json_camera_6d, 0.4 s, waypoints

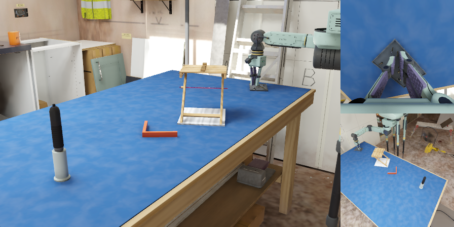R 465 -170 2043, 1 95 31, -60 -24 76, 11. Base. Camera 529, -1 -95 -32
{"arm": {"position": [0.465, -0.170, 2.043], "rotation": [-0.799, 0.196, -0.568, -0.601, -0.243, 0.762], "gripper": 0.011}, "base": [0.000, 0.000, 0.000]}

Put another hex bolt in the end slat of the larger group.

{"arm": {"position": [0.467, -0.154, 2.052], "rotation": [-0.772, 0.211, -0.599, -0.635, -0.240, 0.734], "gripper": 0.011}, "base": [0.000, 0.000, 0.000]}
